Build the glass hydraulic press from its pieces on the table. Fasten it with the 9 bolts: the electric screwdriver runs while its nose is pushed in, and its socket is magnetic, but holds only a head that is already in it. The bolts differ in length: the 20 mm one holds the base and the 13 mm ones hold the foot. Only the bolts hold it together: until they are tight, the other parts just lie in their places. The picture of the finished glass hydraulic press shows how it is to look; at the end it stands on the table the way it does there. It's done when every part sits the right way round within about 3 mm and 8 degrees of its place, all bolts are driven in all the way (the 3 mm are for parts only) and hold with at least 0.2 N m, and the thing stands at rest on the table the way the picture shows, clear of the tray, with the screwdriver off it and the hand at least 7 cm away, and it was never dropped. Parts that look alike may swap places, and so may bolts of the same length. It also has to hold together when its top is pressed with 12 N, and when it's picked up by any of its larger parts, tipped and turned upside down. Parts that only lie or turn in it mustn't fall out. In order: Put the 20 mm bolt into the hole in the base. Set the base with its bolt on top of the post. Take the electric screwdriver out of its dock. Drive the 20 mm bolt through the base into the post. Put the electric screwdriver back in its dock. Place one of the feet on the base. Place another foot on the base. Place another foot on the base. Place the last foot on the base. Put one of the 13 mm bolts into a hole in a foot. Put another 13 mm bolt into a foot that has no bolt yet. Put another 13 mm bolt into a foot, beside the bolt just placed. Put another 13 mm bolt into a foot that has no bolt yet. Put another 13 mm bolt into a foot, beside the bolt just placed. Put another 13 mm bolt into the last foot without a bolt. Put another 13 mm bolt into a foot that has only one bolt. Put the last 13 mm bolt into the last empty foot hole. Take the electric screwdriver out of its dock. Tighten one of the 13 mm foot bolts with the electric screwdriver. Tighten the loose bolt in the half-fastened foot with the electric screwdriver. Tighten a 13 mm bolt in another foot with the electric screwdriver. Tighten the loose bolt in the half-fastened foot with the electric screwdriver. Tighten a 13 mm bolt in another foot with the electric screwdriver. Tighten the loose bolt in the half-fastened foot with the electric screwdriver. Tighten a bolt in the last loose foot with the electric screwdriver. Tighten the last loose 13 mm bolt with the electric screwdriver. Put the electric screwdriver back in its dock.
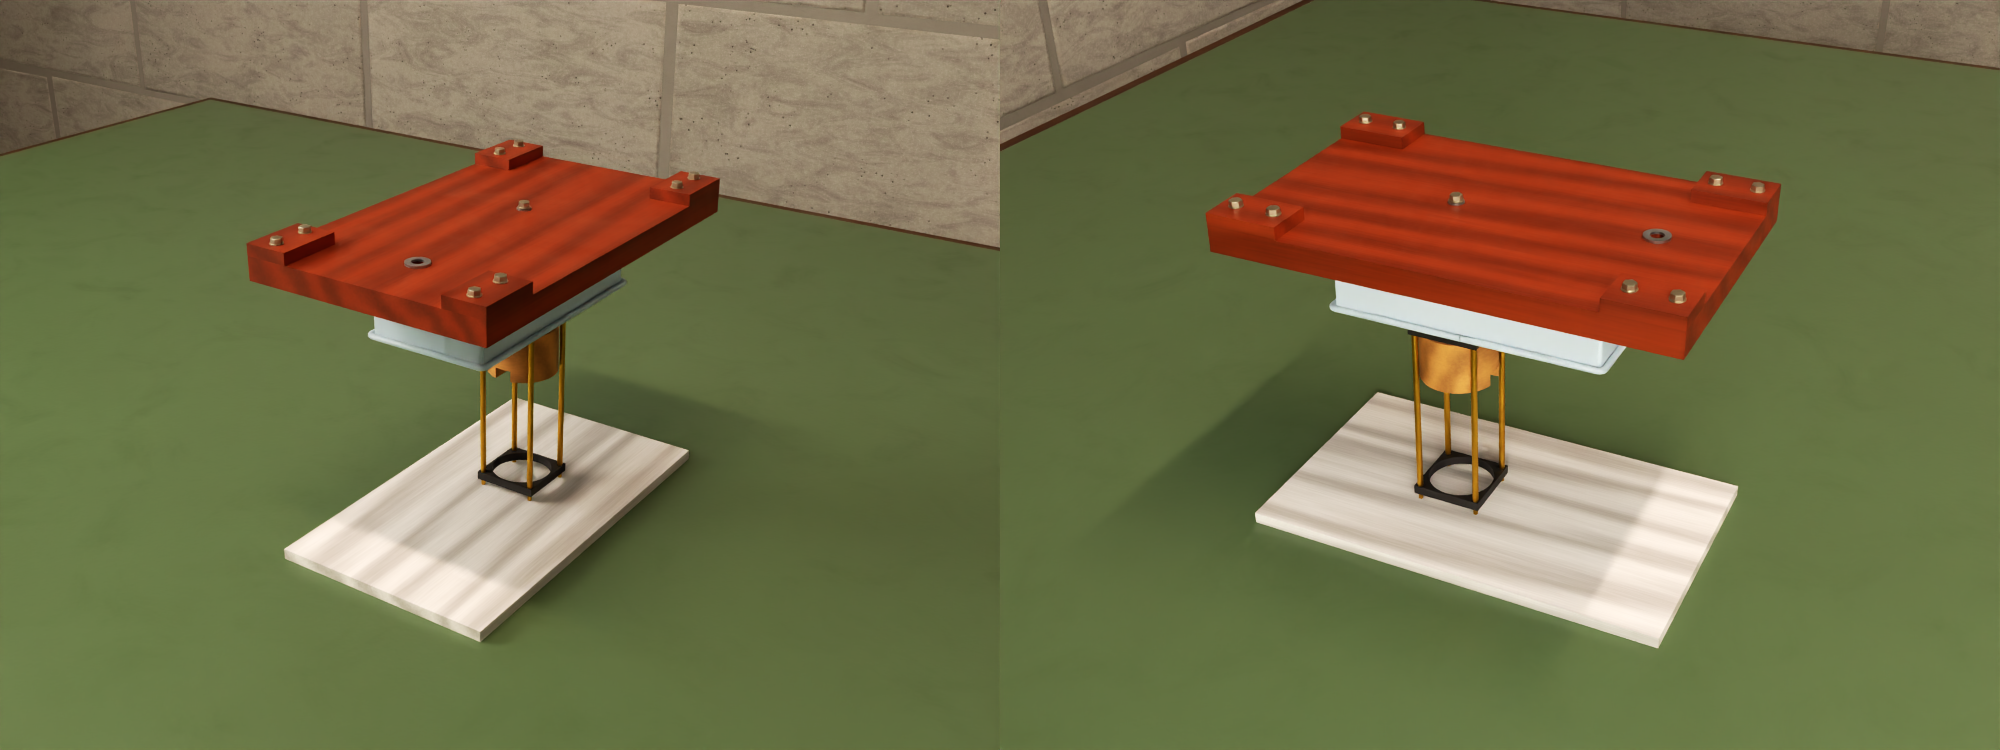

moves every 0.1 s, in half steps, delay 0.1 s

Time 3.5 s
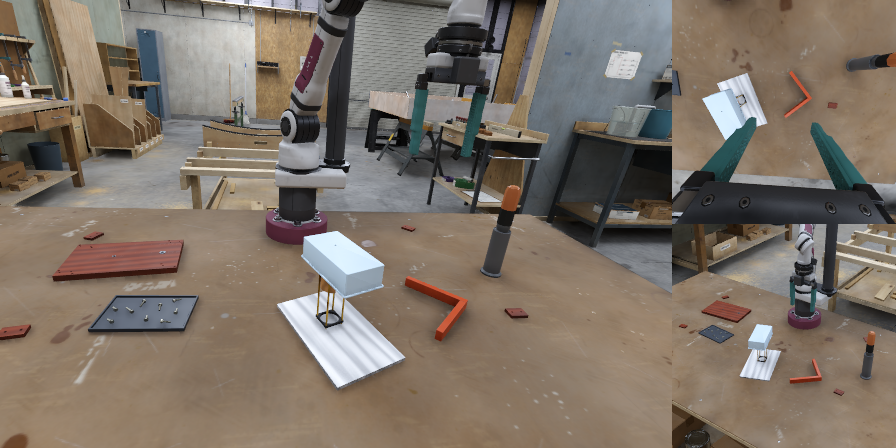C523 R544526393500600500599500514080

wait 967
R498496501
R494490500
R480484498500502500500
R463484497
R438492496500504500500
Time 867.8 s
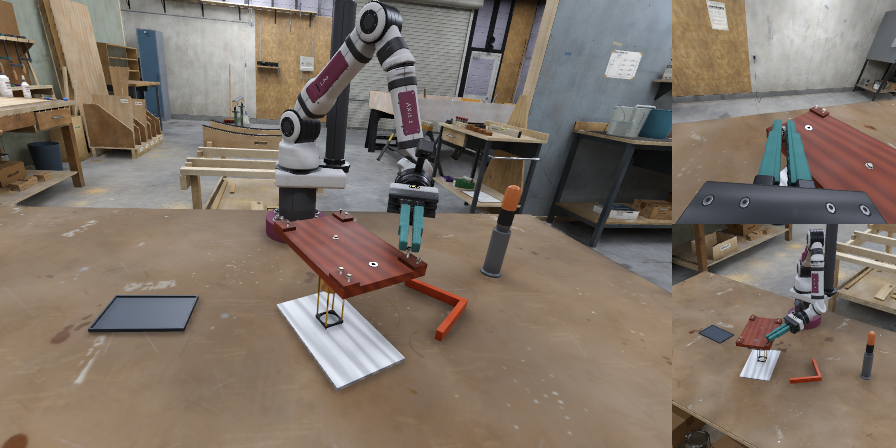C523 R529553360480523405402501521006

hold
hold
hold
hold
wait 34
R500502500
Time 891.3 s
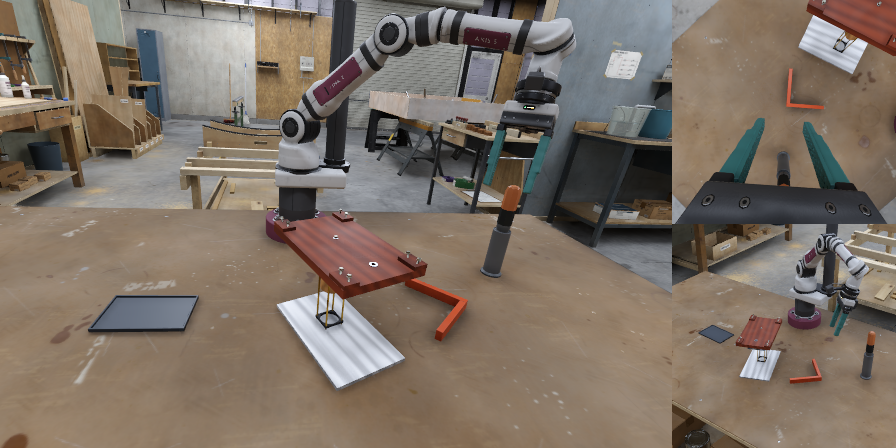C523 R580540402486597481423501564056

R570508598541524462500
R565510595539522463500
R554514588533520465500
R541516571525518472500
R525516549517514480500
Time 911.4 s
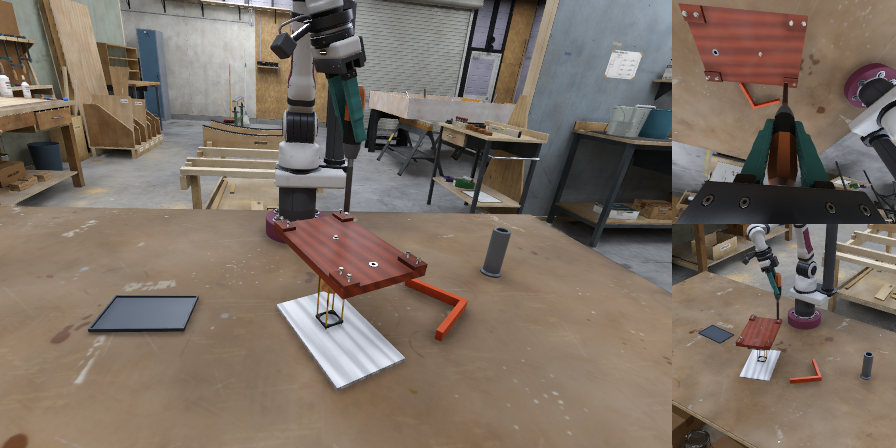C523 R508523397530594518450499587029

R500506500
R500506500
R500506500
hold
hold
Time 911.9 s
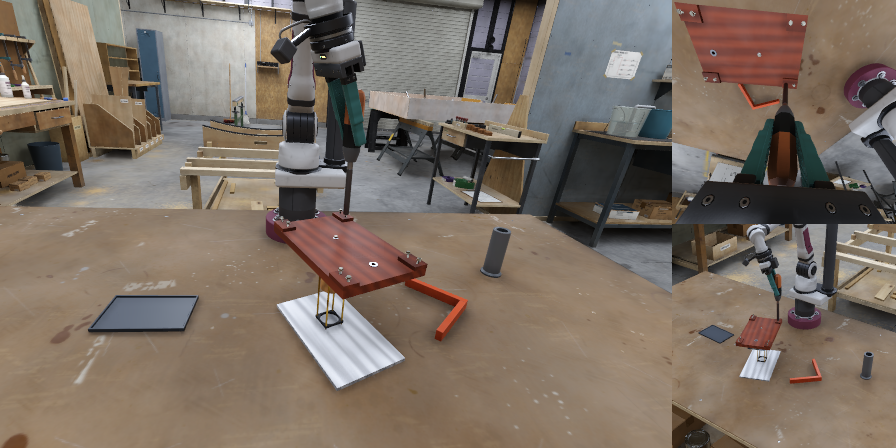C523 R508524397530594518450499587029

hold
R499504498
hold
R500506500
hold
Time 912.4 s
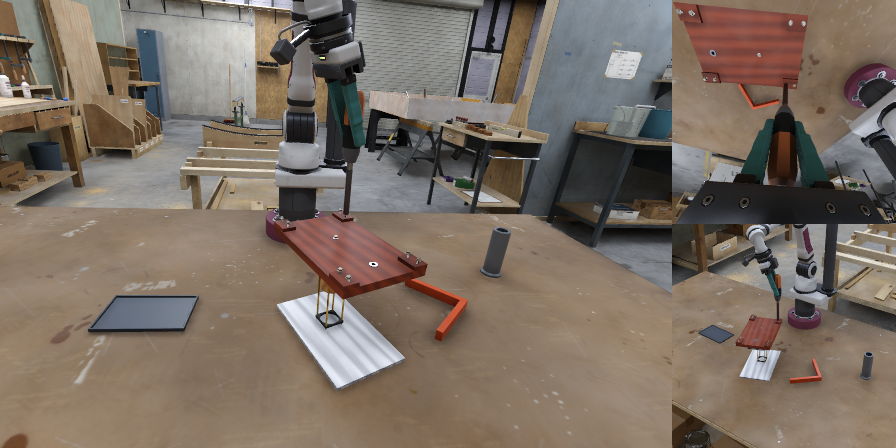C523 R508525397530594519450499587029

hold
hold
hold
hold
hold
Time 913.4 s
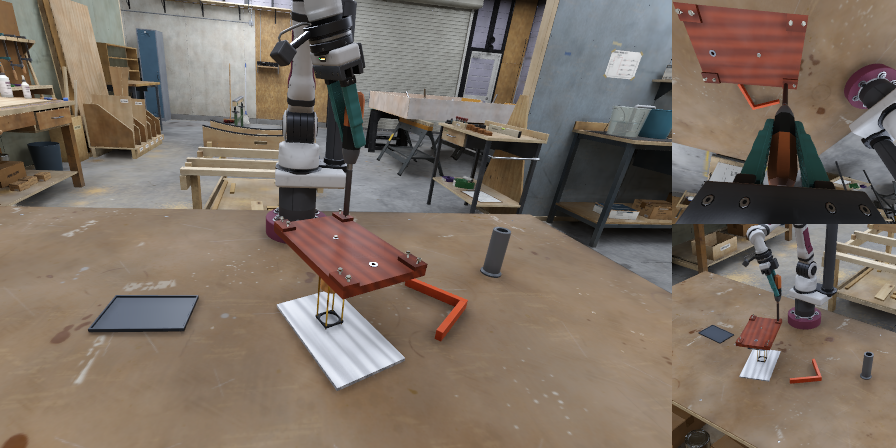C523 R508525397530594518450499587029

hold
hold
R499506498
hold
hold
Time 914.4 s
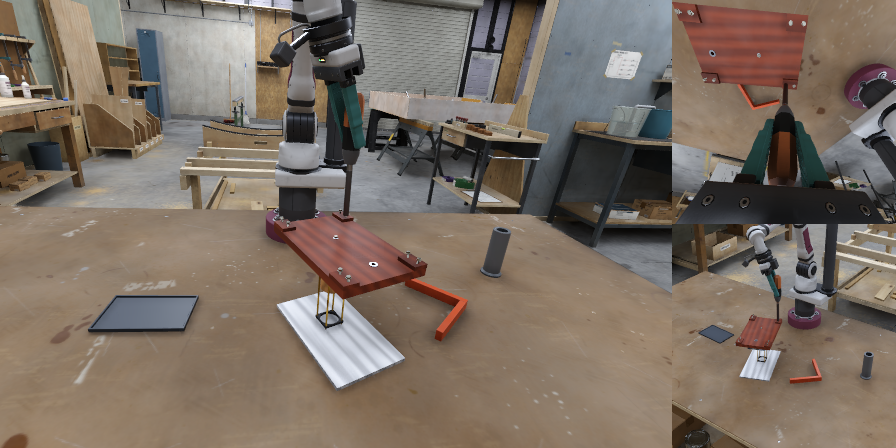C523 R508525397530594518450499587029

R500506500
hold
hold
hold
hold
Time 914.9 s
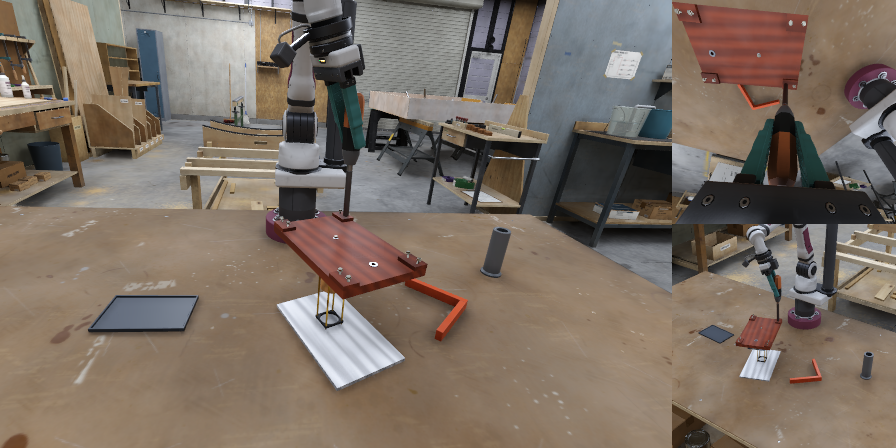C523 R508526397530594518450499587029

hold
hold
R499506498
hold
hold
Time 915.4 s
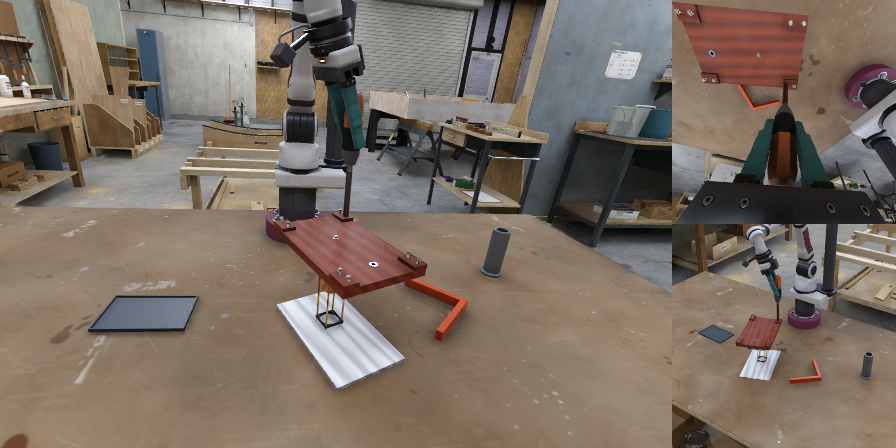C523 R508526397530594518450499587029

hold
R500506500
hold
hold
hold
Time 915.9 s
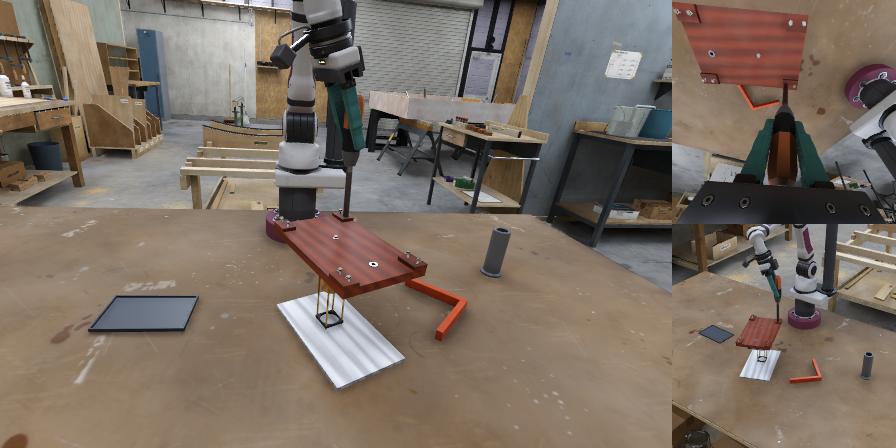C523 R508526397530594518450499587029

hold
hold
hold
R500506500
hold
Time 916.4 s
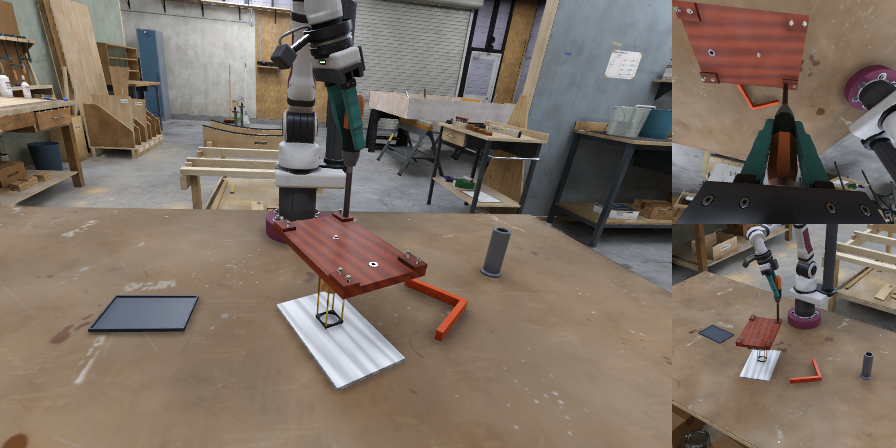C523 R508526397530594519449499586029

hold
R499506498
hold
hold
hold
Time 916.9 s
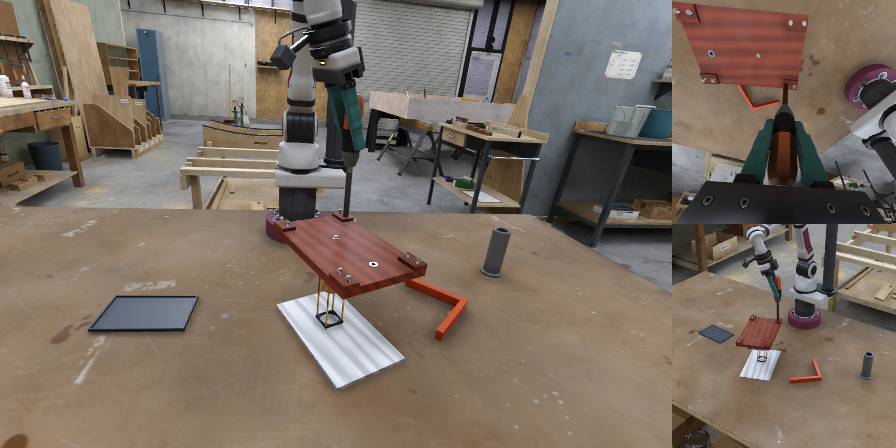C523 R508526397530594519450499587029

hold
hold
hold
hold
hold
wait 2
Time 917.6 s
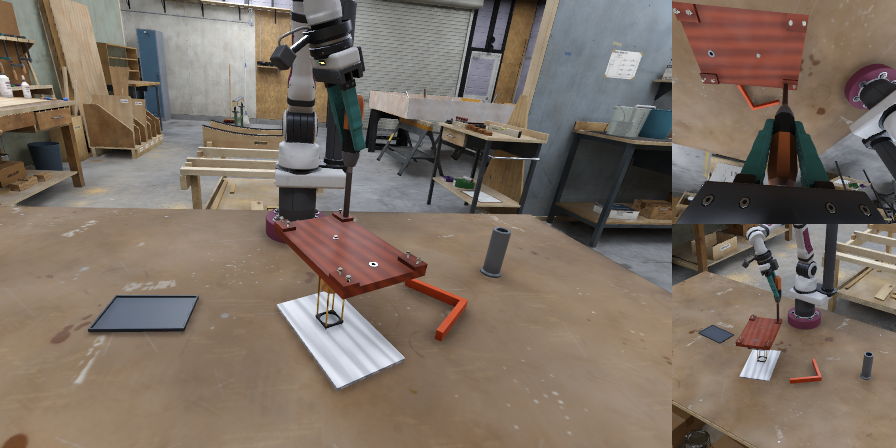C523 R508526397530594519450499587029

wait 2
R501502502
R501500504
R501498504
hold
R501498502
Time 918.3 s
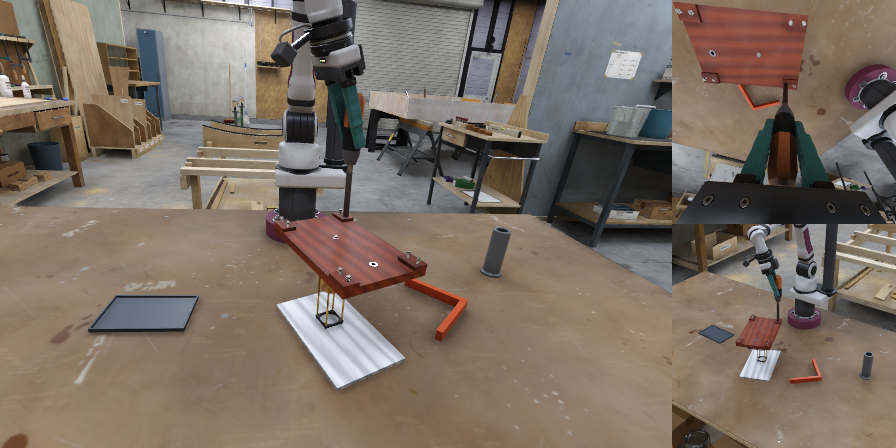C523 R508525398530594517450500587029

hold
R501498502
R501496502
hold
R501494504
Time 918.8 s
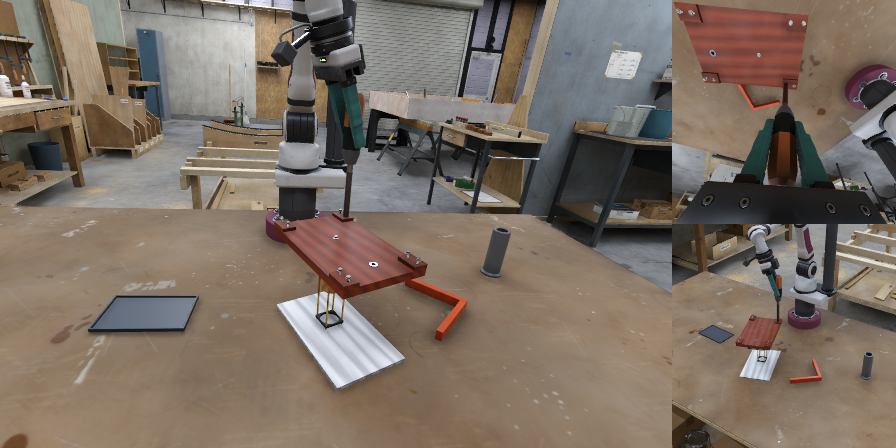C523 R508525398530594517450500587029

hold
hold
R498496501
hold
R500496500
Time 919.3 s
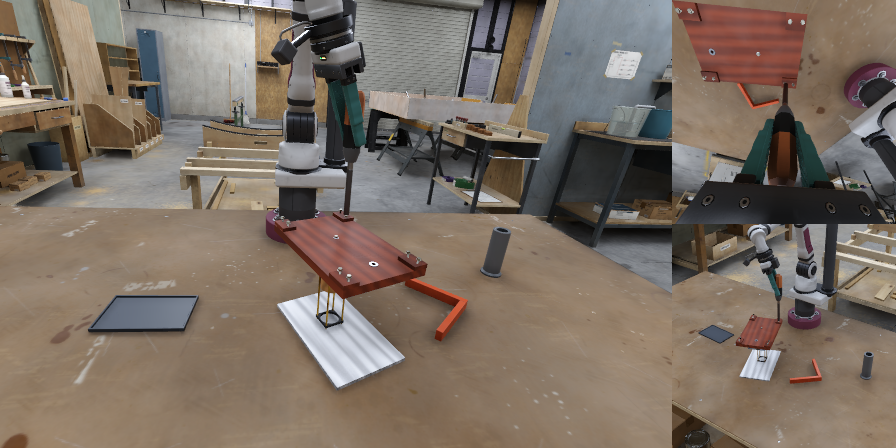C523 R508525398530594518450499587029

R500494500
R500492500
R500490500
R500492500
hold
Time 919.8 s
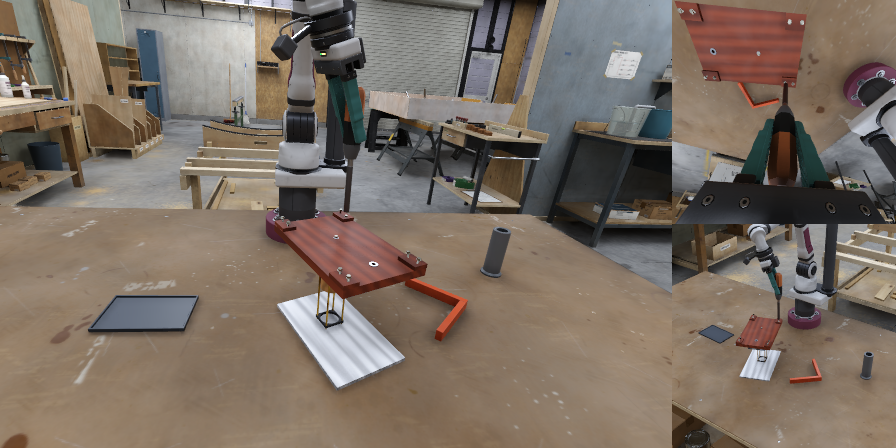C523 R508523398530594518450499587029

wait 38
R500496500
R499492504
R498488513500502500500
R496488520
R495492518
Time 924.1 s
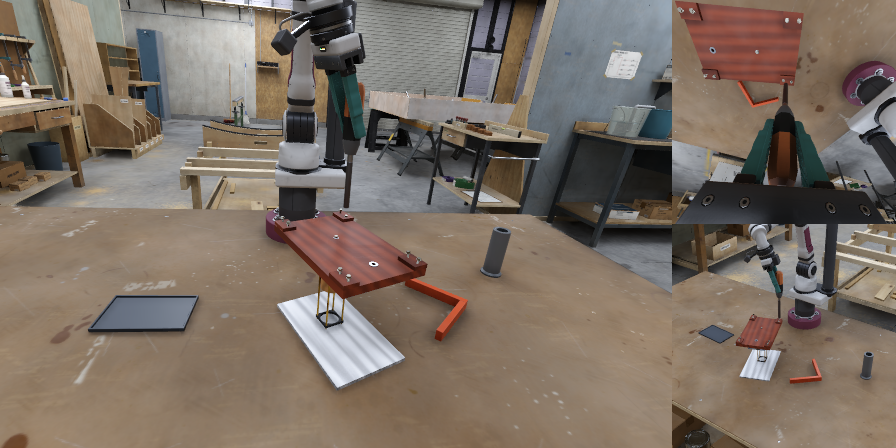C523 R508521400530594517451500587029

R498496515
R499498509502502499500
hold
R500498500500500500500
hold
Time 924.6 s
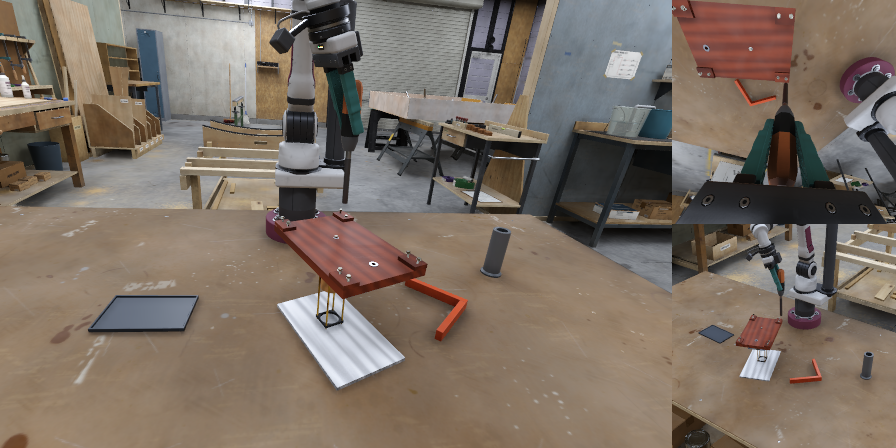C523 R507521403531594518452499588029

hold
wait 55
R498500499
R493504498
R493506496
R492508494
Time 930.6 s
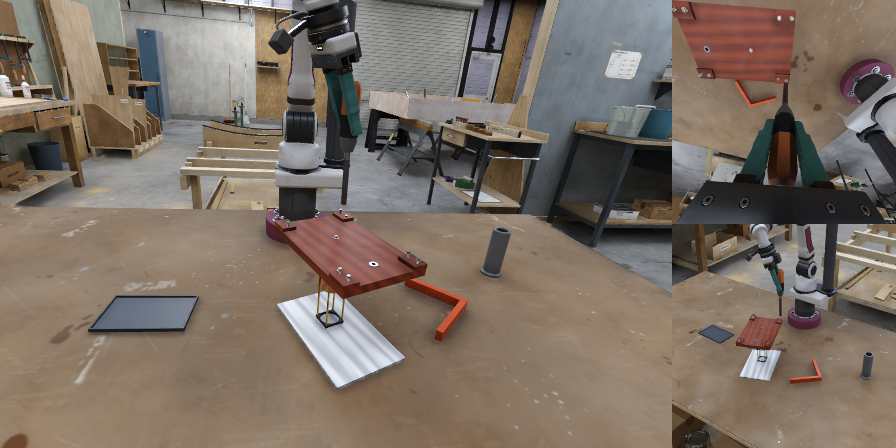C523 R507522402530594517452499587029

R493506496
hold
hold
hold
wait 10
R500502500
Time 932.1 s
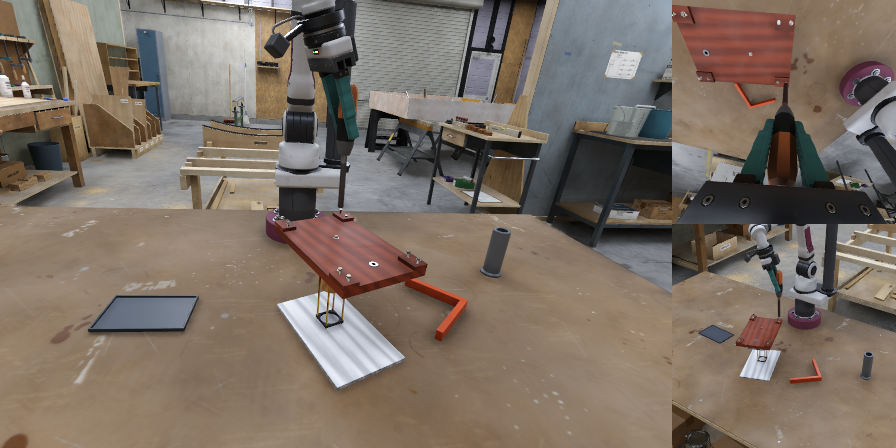C523 R506523402530594517452499587029

R500504500
R500504500
R499504498
R500506500
R500506500
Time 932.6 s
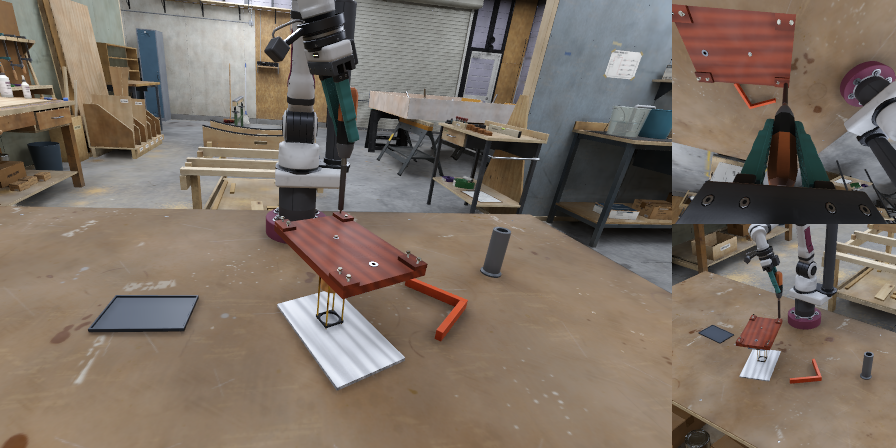C523 R506524402531593518452499587029

R500504500
hold
R500504500
R500506500
hold
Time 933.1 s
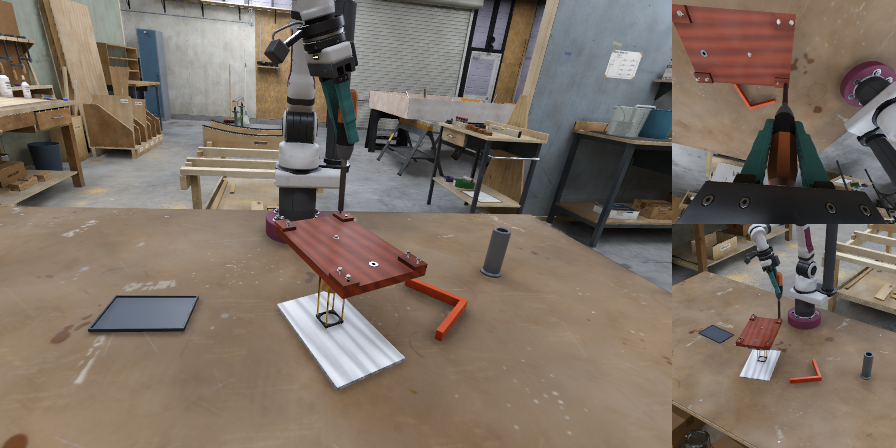C523 R506524402530594518452499588029

hold
hold
hold
R500506500
hold
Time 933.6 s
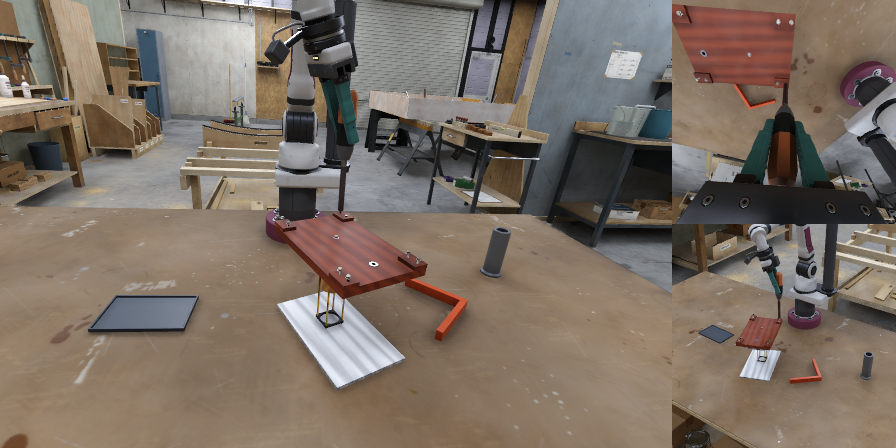C523 R506525402530594518452499588029

hold
hold
R499506498
hold
hold
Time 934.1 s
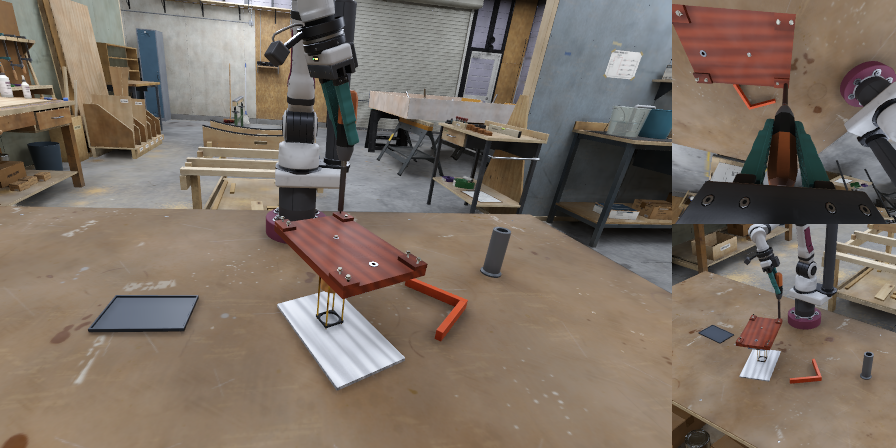C523 R506525401530593518452499588029

hold
hold
R500506500
hold
hold
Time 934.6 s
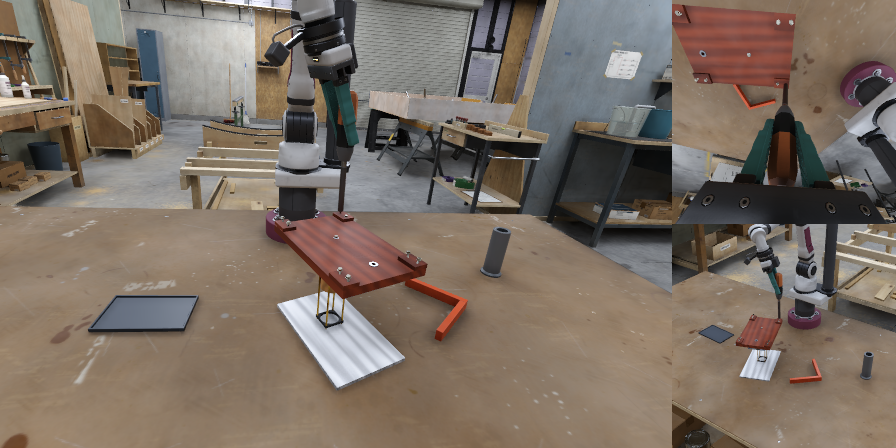C523 R506525402530594518452499588029

hold
hold
hold
hold
R500506500
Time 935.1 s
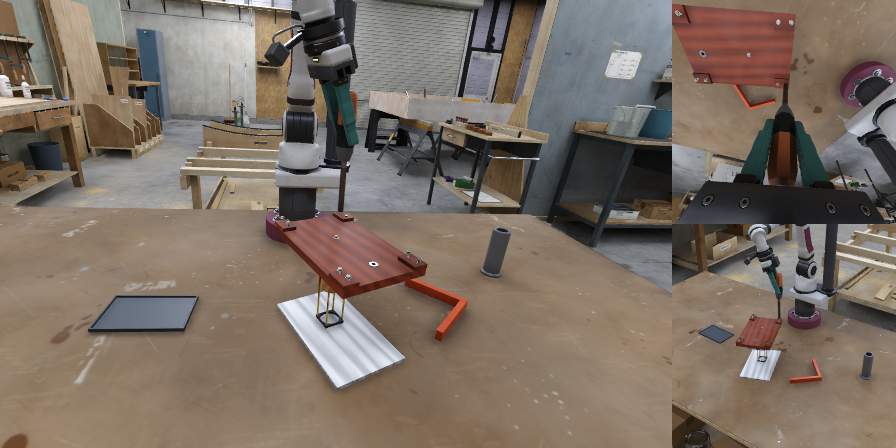C523 R506525402530594518452499588029

hold
hold
hold
hold
R500506500
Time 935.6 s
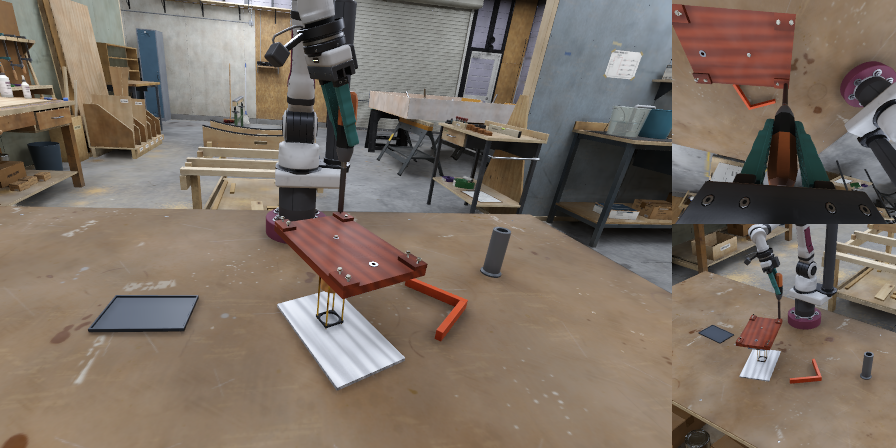C523 R506525402530594518452499588029

hold
hold
hold
hold
R499506498
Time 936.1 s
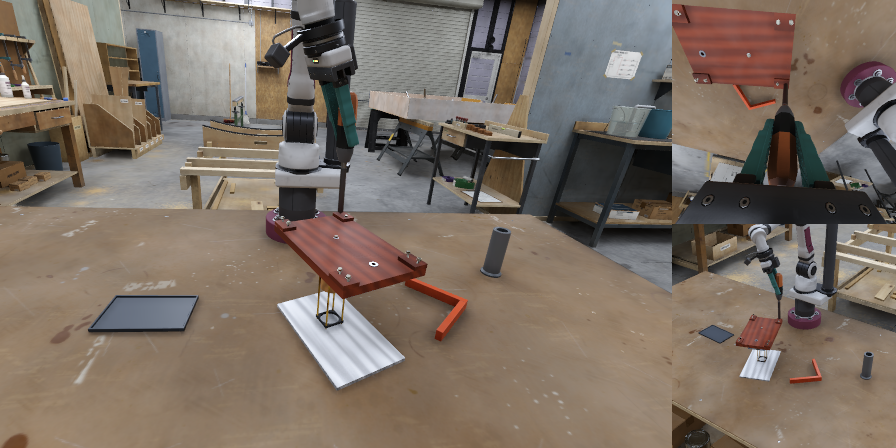C523 R506526402530594518452499588029

hold
hold
hold
hold
hold
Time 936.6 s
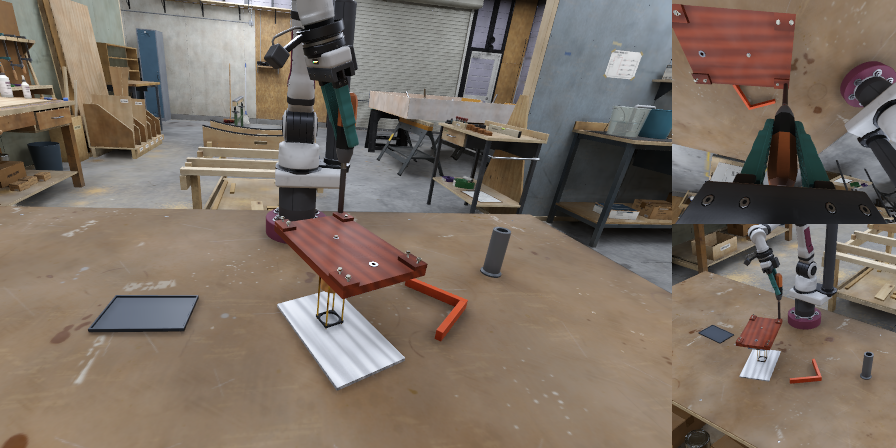C523 R506526401531593518452499587029

R500506500
hold
hold
hold
hold
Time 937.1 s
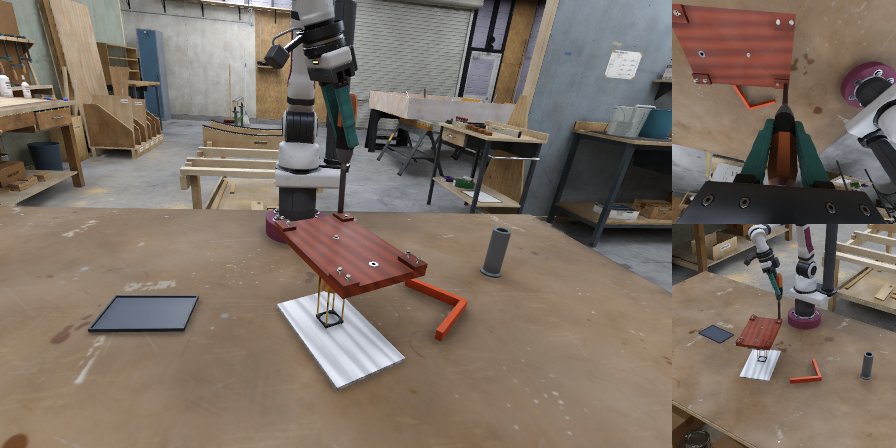C523 R506526402531593518452499587029

R500506500
hold
hold
R499506498
hold
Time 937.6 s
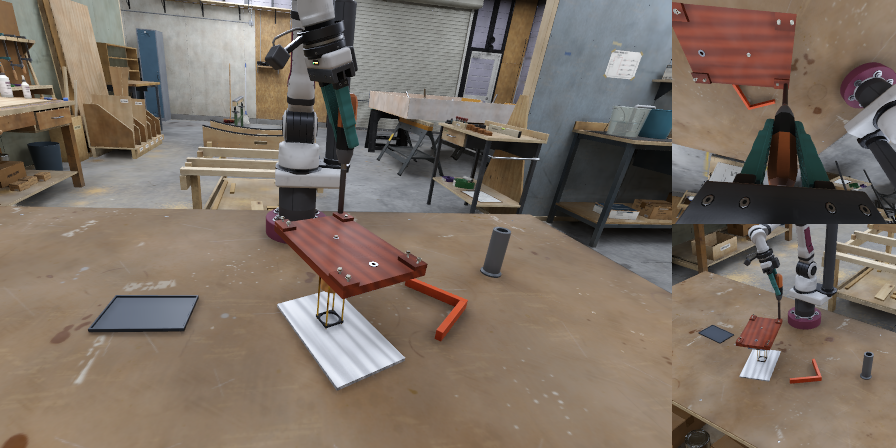C523 R506526402530594518451499587029

hold
hold
hold
hold
hold
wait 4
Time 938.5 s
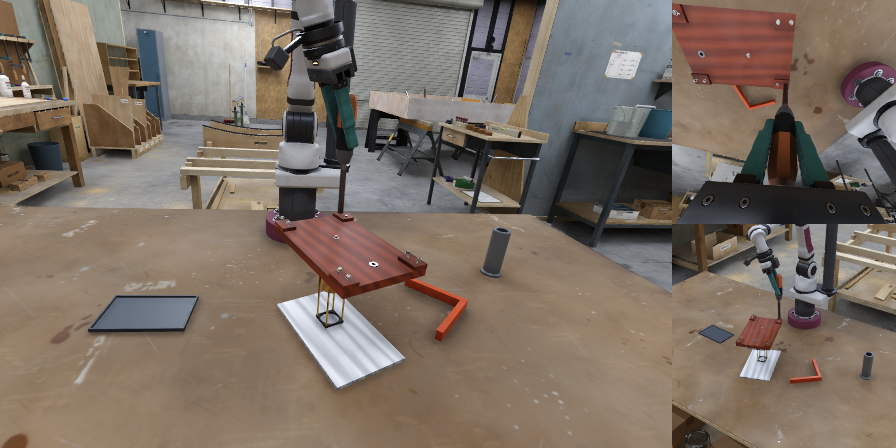C523 R506526402531593518452499587029

hold
R500504500
R501502502
R501498502
R501498502
R501498502
R501498502
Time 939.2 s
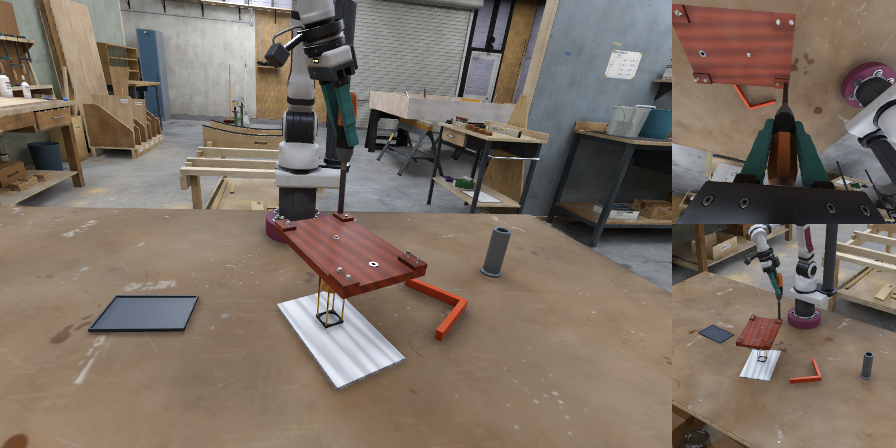C523 R506526402530594517452499588029

R501498502
hold
R501496502
hold
R499496504
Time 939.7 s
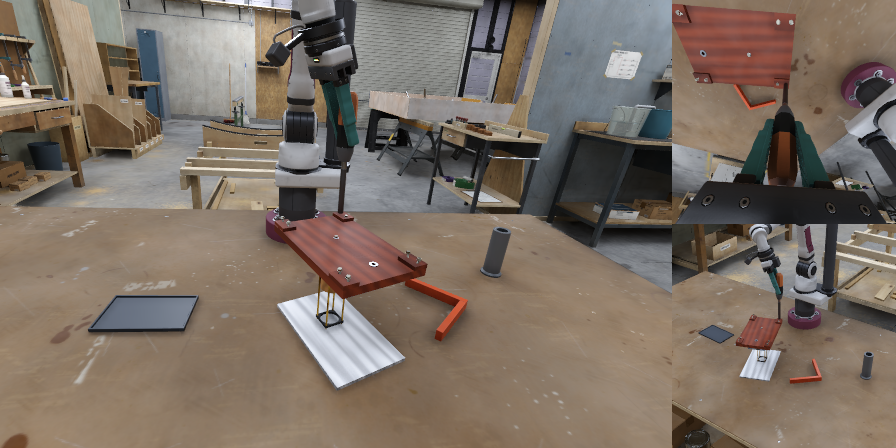C523 R506525402530594517452500587029

R499494502
hold
hold
R500496500
R500494500
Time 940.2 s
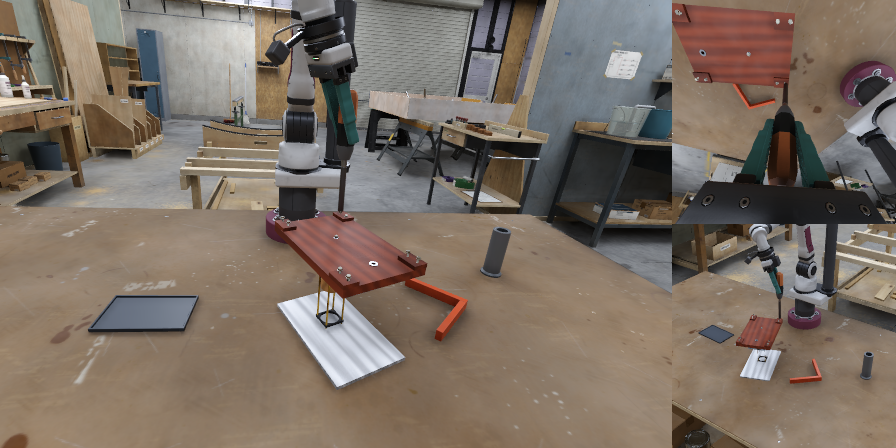C523 R506525402530594518452499587029

R500494500
R498492501
R498490501
R500492500
hold
